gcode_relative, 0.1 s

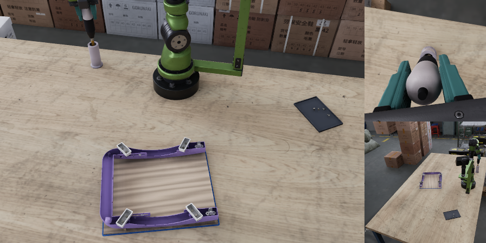R -65 -330 217, -28 -9 -95, -33 94 1, 38. Camera 1114 230 961, -69 -13 -71, -18 98 0

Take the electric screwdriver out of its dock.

G91 G1 X0.6 Y0.1 Z16.2 A0.0 B0.0 C0.0 S0.2
